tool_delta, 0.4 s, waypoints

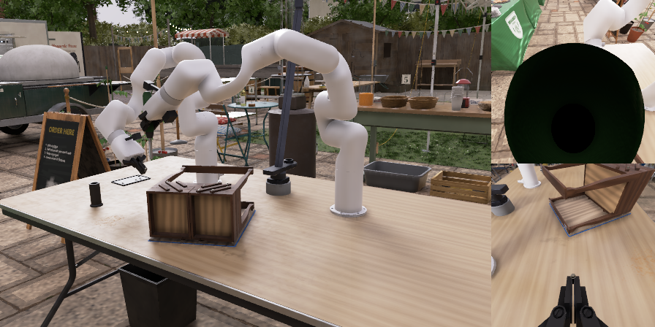R -417 416 1702, 62 63 -46, -61 3 -79, 2. L -319 210 1476, -58 63 52, 67 0 74, 29. Camera 544, -1 23 97, 100 3 0

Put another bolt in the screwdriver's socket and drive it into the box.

R612602573500556497498 L500500499500500500471
